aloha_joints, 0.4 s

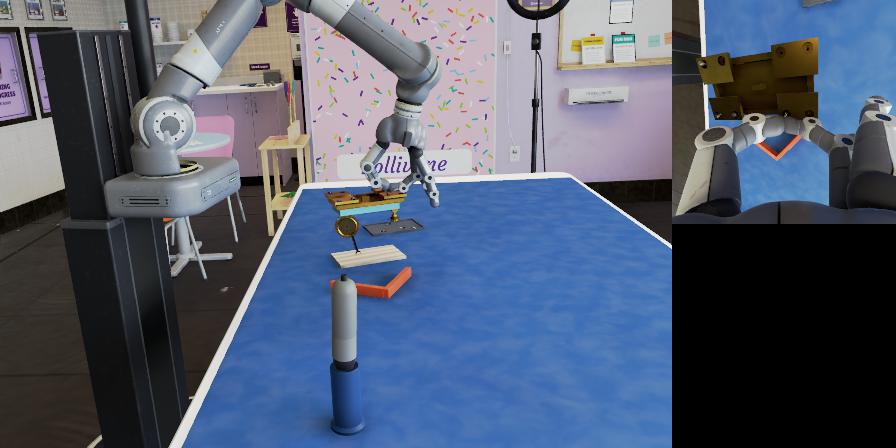R joints -43 36 -38 100 4 81 -50, 522 148 171, -27 3 -96, 90 36 -24, 0, tips 0 -11 157, 30 110 169, 0 7 160, -30 106 171. Torso joints 727. Base. Camera 780 -1210 504, -26 92 -28, 96 26 -6
[-0.755, 0.633, -0.663, 1.750, 0.071, 1.422, -0.877, 0.00, 0.000, -0.011, 0.157, 0.030, 0.110, 0.169, 0.000, 0.007, 0.160, -0.030, 0.106, 0.171, 0.727, 0.000, 0.000, 0.000]

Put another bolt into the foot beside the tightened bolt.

[-0.738, 0.633, -0.655, 1.748, 0.081, 1.428, -0.896, 0.00, 0.000, -0.008, 0.156, 0.030, 0.114, 0.166, 0.000, 0.004, 0.159, -0.030, 0.105, 0.171, 0.727, 0.000, 0.000, 0.000]
